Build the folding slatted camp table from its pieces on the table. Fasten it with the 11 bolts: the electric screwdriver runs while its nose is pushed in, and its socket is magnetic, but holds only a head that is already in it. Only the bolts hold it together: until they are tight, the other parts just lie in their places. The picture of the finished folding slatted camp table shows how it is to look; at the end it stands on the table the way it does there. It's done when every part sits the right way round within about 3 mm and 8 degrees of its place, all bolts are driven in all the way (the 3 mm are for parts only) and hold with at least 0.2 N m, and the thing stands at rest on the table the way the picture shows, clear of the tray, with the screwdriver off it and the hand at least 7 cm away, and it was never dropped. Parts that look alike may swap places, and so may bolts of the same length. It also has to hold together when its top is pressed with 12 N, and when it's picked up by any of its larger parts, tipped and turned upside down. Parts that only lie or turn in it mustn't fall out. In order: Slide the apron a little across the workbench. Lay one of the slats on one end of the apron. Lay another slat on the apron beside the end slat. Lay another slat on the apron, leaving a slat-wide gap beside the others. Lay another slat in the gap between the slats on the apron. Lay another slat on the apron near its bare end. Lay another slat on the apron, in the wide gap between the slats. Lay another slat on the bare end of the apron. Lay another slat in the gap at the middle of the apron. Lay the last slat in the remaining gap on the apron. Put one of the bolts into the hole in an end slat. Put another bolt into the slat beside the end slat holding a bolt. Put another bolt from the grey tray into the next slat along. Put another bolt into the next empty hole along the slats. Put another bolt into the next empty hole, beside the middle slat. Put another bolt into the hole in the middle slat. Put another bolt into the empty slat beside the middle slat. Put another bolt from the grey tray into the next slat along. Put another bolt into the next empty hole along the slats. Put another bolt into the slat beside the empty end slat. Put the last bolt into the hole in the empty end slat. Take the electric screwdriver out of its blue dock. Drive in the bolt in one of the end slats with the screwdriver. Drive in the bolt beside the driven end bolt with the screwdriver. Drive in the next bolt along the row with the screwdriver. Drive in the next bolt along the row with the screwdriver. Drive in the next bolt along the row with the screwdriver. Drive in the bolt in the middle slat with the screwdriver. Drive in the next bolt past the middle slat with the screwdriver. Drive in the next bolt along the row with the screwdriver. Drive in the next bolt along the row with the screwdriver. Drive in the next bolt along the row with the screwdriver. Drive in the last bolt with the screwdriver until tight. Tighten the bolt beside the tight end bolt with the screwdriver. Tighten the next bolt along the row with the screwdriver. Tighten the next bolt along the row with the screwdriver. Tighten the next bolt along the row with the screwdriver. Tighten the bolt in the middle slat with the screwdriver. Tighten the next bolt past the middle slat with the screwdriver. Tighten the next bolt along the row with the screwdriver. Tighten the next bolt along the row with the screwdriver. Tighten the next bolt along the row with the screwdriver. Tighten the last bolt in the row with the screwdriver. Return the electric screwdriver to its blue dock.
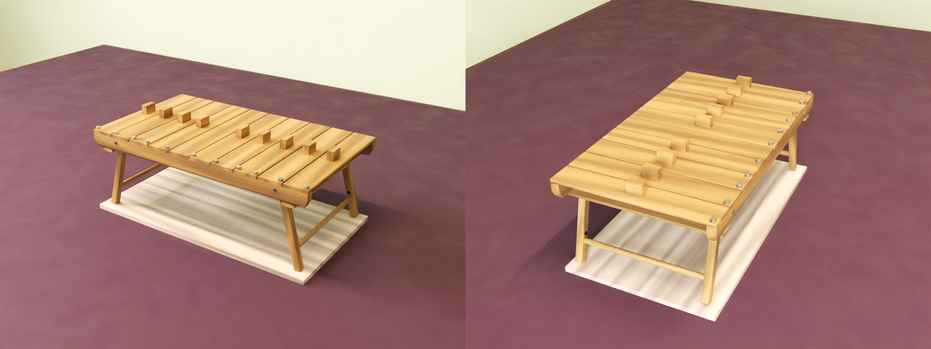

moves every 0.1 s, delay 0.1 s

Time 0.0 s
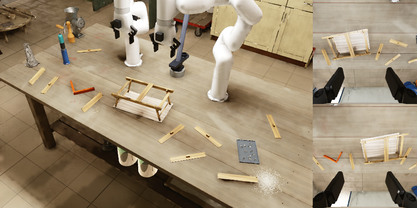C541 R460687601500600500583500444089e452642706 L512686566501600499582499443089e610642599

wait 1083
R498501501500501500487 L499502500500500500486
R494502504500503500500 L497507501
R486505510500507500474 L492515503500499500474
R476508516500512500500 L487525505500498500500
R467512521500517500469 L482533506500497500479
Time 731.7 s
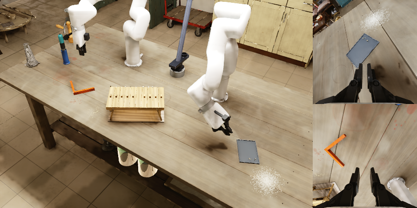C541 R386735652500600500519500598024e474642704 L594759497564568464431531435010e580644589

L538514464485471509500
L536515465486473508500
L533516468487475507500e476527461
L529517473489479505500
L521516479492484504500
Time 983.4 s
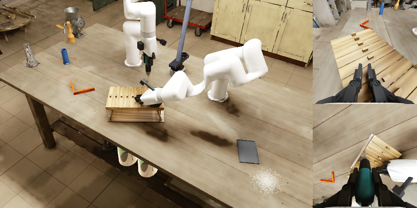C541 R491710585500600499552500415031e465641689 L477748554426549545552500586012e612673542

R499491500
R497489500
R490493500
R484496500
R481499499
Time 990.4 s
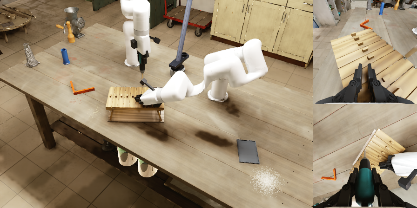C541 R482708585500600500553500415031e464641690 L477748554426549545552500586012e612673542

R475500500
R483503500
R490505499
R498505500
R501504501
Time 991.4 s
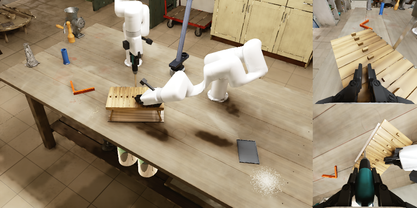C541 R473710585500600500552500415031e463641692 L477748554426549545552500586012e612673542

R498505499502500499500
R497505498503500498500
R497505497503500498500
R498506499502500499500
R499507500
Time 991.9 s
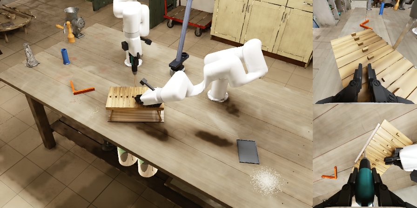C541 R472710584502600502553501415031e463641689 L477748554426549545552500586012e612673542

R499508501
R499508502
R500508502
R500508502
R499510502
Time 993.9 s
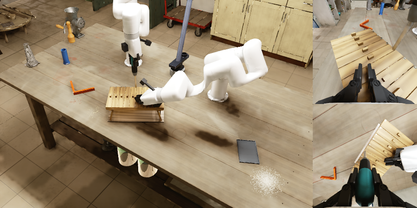C541 R472711584502600502553500415031e463641689 L477748554426549545552500586012e612673542

hold
hold
hold
hold
hold
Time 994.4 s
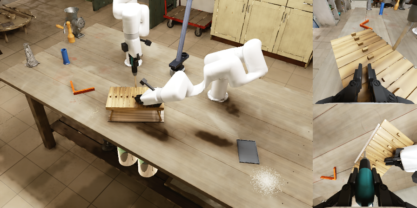C541 R472711584503600502553500415031e463641689 L477748554426549545552500586012e612673542

hold
hold
hold
hold
hold
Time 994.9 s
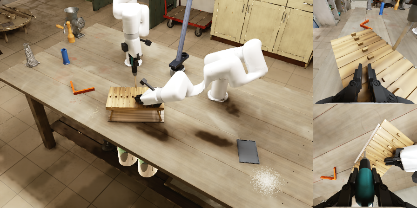C541 R472711584503600502553500415031e463641689 L477748554426549545552500586012e612673542

hold
hold
hold
hold
hold
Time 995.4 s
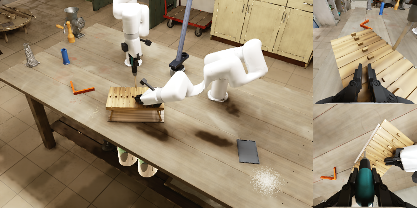C541 R472711584503600502552500415031e463641689 L477748554426549545552500586012e612673542

hold
hold
hold
hold
hold
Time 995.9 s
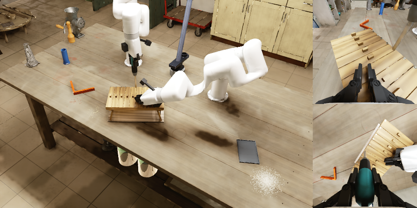C541 R472711584503600502552500415031e463641689 L477748554426549545552500586012e612673542

hold
hold
R500506502
R501503503500500501500
R502500503499500502500
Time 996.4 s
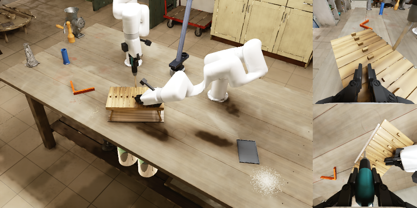C541 R472711584502600502552500415031e463641690 L477748554426549545552500586012e612673542

R503498503499500502500
R502497502499500502500
R501495501
R500492500
R499489499
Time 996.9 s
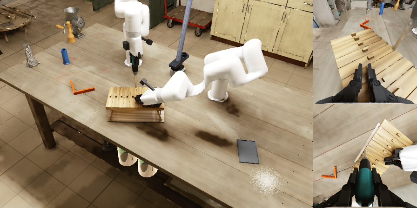C541 R473710585500600499553499415031e463641692 L477748554426549545552500586012e612673542

R494492500
R487495500
R481498501
R481501500
R487504500
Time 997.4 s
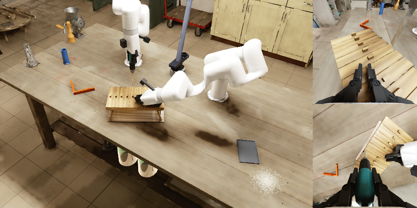C541 R468707585500600499553500415031e463641692 L477748554426549545552500586012e612673542

R494505500
R500504500
R500503500
R500503500
R500503500
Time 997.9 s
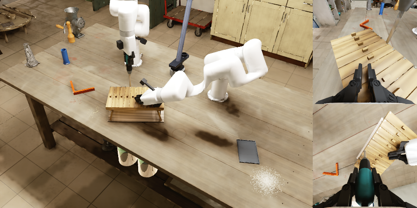C541 R465710585500600500553500415031e463641692 L477748554426549545552500586012e612673542

R500503501
R500504501
R499505500501500499500
R498505499502500498500
R498505498503500498500
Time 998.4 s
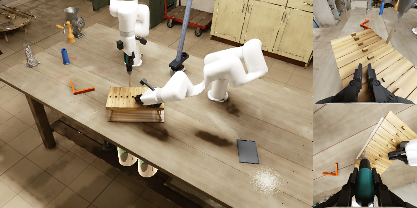C541 R465710585500600500553500415031e463641691 L477748554426549545552500586012e612673542

R498505497503500498500
R499506498
R499507501
R500507502
R500508502
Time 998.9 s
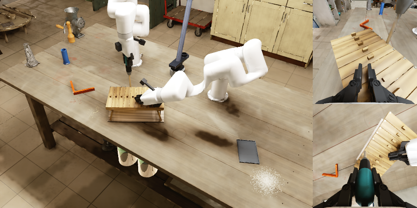C541 R464711584502600502553501415031e462641689 L477748554426549545552500586012e612673542

R500507502
R500509502
R500509502
R500510502
hold
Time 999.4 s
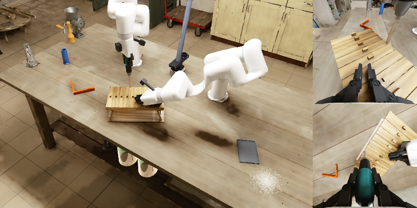C541 R464711584503600502553500415031e462641689 L477748554426549545552500586012e612673542

hold
hold
hold
hold
hold
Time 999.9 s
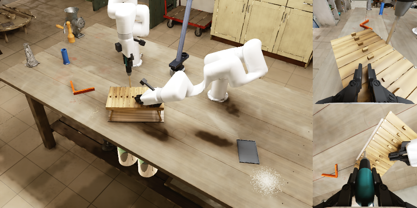C541 R464711584503600502553500415031e462641689 L477748554426549545552500586012e612673542

hold
hold
hold
hold
hold
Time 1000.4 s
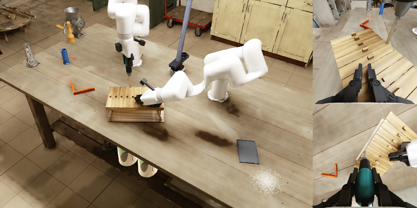C541 R464712584502600502553500415031e462641689 L477748554426549545552500586012e612673542

hold
hold
hold
hold
hold
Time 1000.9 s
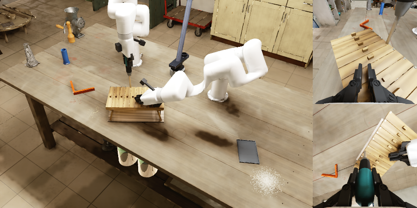C541 R464712584503600502553500415031e462641689 L477748554426549545552500586012e612673542

hold
hold
hold
hold
hold
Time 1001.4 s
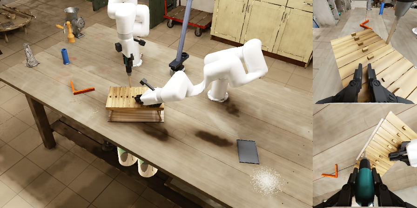C541 R464712584503600502553500415031e462641689 L477748554426549545552500586012e612673542

hold
hold
hold
hold
hold
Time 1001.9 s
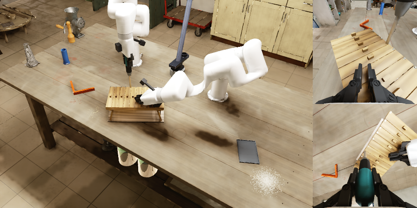C541 R464712584503600502553500415031e462641689 L477748554426549545552500586012e612673542

hold
hold
hold
hold
hold
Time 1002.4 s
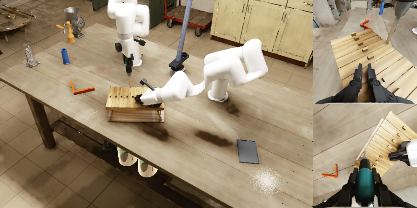C541 R464712584503600502553500415031e462641689 L477748554426549545552500586012e612673542

hold
hold
hold
hold
hold
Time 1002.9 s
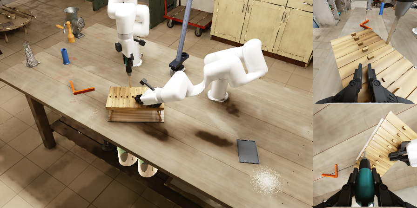C541 R464712584503600502553500415031e462641689 L477748554426549545552500586012e612673542

hold
hold
hold
hold
hold
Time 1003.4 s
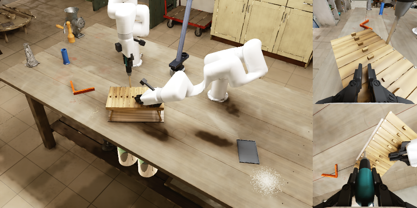C541 R464712584503600502553500415031e462641689 L477748554426549545552500586012e612673542

hold
hold
hold
hold
hold
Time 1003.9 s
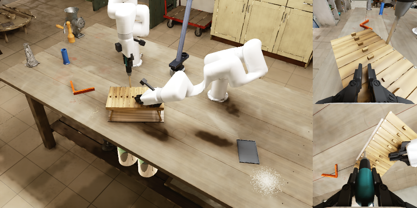C541 R464712584503600502553500415031e462641689 L477748554426549545552500586012e612673542

hold
hold
hold
hold
hold
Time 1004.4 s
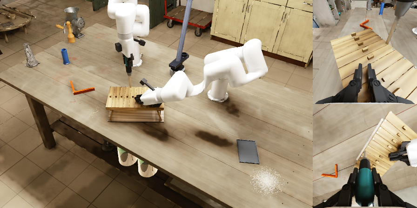C541 R464712584503600502553500415031e462641689 L477748554426549545552500586012e612673542

hold
hold
hold
hold
hold
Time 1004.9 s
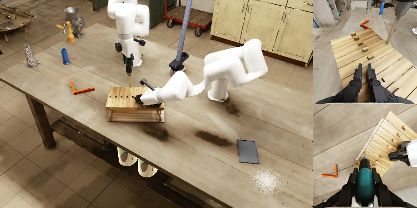C541 R464712584503600502553500415031e462641689 L477748554426549545552500586012e612673542

hold
hold
hold
hold
hold
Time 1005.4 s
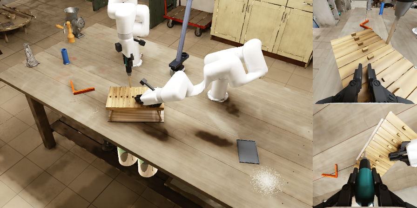C541 R464712584503600502553500415031e462641689 L477748554426549545552500586012e612673542

hold
hold
hold
hold
hold
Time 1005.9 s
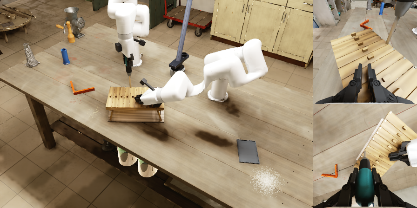C541 R464712584503600502553500415031e462641689 L477748554426549545552500586012e612673542

hold
hold
hold
hold
R501506503501500501500
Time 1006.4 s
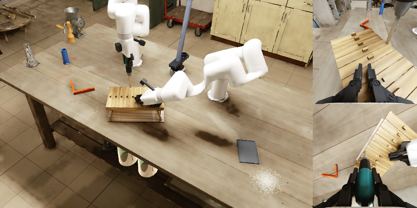C541 R464712584503600502553500415031e462641689 L477748554426549545552500586012e612673542

R502503504500500501500
R503499504499500502500
R503498503499500502500
R502497502
R500495500
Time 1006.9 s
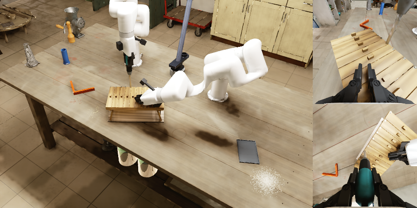C541 R465710585500600499553499415031e463641692 L477748554426549545552500586012e612673542

R500491500
R499489500
R493491500
R485496500
R480498500
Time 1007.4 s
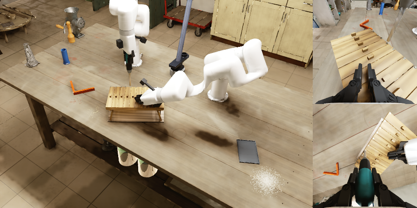C541 R464707585500600500553500415031e463641692 L477748554426549545552500586012e612673542

R482501500
R489504500
R495505500
R500505500
R500503500
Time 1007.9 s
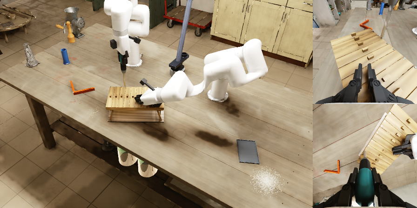C541 R457709585500600500552500415031e462641692 L477748554426549545552500586012e612673542

R500502500
R500503501
R500504501
R500504501
R499502500
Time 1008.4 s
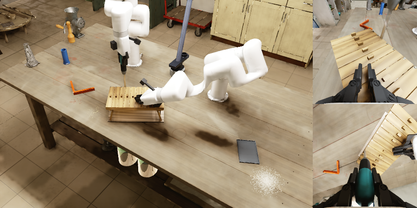C541 R457710585500600499553499415031e462641692 L477748554426549545552500586012e612673542

R498503498502500499500
R497503497503500498500
R497504497503500498500
R499504499502500499500
R500506501
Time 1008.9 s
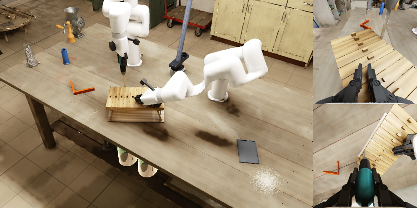C541 R456710584503600502553501415031e462641689 L477748554426549545552500586012e612673542

R500506502
R500507502
R500508502
R500509502
R500509502
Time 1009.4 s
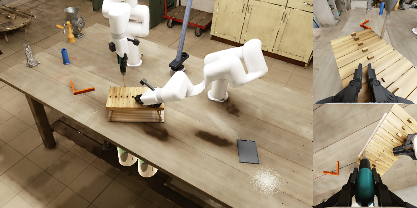C541 R456711584503600502552500415031e462641689 L477748554426549545552500586012e612673542

R500509502
hold
R500509503
hold
hold
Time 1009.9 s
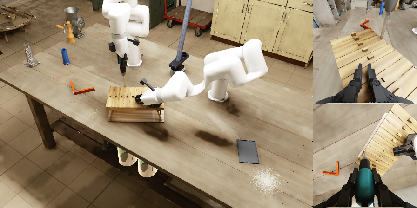C541 R456711584503600502552500415031e462641689 L477748554426549545552500586012e612673542

R500509502
hold
hold
hold
hold
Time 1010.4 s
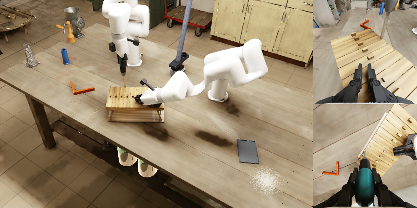C541 R456712584503600502552500415031e462641689 L477748554426549545552500586012e612673542

hold
hold
hold
hold
hold
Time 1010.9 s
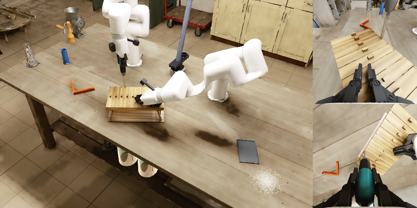C541 R456712584503600502552500415031e462641689 L477748554426549545552500586012e612673542

hold
hold
hold
hold
hold
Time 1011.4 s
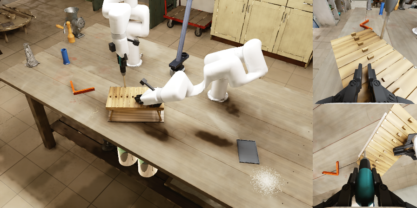C541 R456712584503600502552500415031e462641689 L477748554426549545552500586012e612673542

hold
hold
hold
hold
hold
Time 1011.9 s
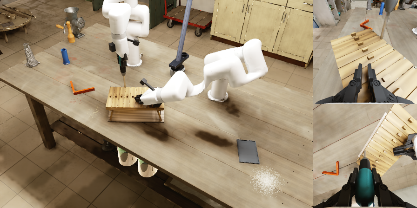C541 R456712584503600502552500415031e462641689 L477748554426549545552500586012e612673542

hold
hold
hold
hold
hold
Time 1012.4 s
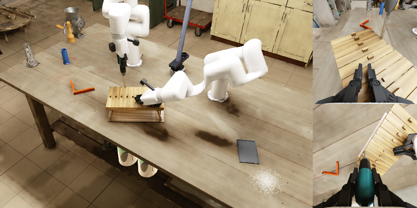C541 R456712584503600502552500415031e462641689 L477748554426549545552500586012e612673542

hold
hold
hold
hold
hold
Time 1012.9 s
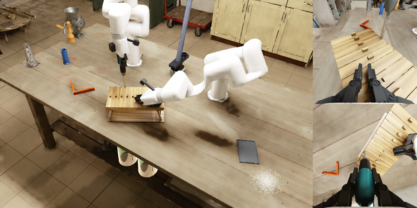C541 R456712584503600502552500415031e462641689 L477748554426549545552500586012e612673542

hold
hold
R501508502
R501506502501500501500
R502503503500500502500
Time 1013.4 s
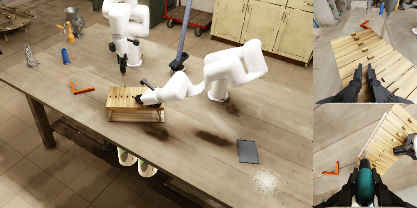C541 R456712584503600502552500415031e462641690 L477748554426549545552500586012e612673542

R503500503499500502500
R503498503499500502500
R502496502
R501495501
R500492500
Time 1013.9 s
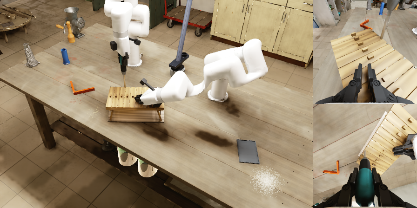C541 R457711585500600499552499415031e462641692 L477748554426549545552500586012e612673542

R499489500
R495491500
R489496500
R486498500
R487501500
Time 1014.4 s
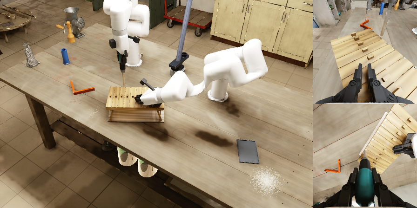C541 R454707585500600500552500415031e462641692 L477748554426549545552500586012e612673542

R492504500
R496505500
R500505500
R500503500
R500502500
